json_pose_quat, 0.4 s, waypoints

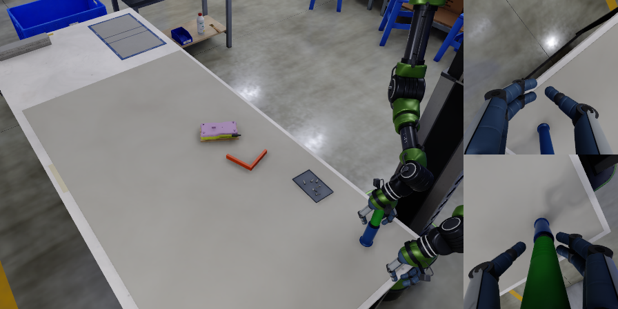R 486 82 898, -3 1 -100, -86 51 3, 47, tips 0 -33 145, 12 32 146, -12 32 146. L 593 265 898, 17 4 -99, 72 -69 9, 12, tips 0 15 145, 12 -14 146, -12 -14 146. Base. Camera 1313 374 1995, -41 -55 -73, -80 60 0
{"right": {"position": [0.486, 0.082, 0.898], "rotation": [0.011, 0.496, -0.868, -0.010], "gripper": 0.047, "thumb": [0.000, -0.033, 0.145], "index": [0.012, 0.032, 0.146], "middle": [-0.012, 0.032, 0.146]}, "left": {"position": [0.593, 0.265, 0.898], "rotation": [0.013, 0.916, 0.392, 0.085], "gripper": 0.012, "thumb": [0.000, 0.015, 0.145], "index": [0.012, -0.014, 0.146], "middle": [-0.012, -0.014, 0.146]}, "base": [0.000, 0.000, 0.000]}

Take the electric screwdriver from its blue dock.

{"right": {"position": [0.484, 0.086, 0.896], "middle": [-0.012, 0.032, 0.147]}, "left": {"rotation": [0.012, 0.918, 0.386, 0.087], "thumb": [0.000, 0.015, 0.146], "index": [0.012, -0.014, 0.147]}}
